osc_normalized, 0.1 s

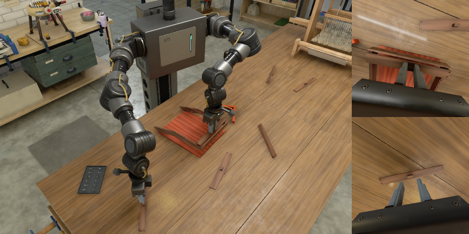R 638 -481 72, 0 0 -100, -87 50 0, 34. L 502 -35 98, 0 0 -100, 34 -94 0, 17. Base. Camera 1226 -648 1008, -65 37 -66, 51 86 -3

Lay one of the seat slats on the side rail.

[0.000, 0.000, 0.000, 0.000, 0.000, 0.000, 0.39, -0.001, 0.003, -0.010, 0.000, 0.000, 0.000, 1.00, 0.000, 0.000, 0.000]
